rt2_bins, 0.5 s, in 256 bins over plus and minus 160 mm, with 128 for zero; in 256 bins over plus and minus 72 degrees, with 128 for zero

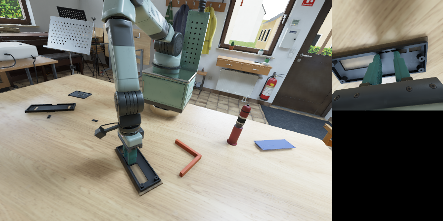R 462 33 28, -1 1 -100, -56 -83 0, 28. Camera 804 250 458, -84 -25 -49, -35 93 12

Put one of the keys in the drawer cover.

0 128 128 125 128 128 128 187
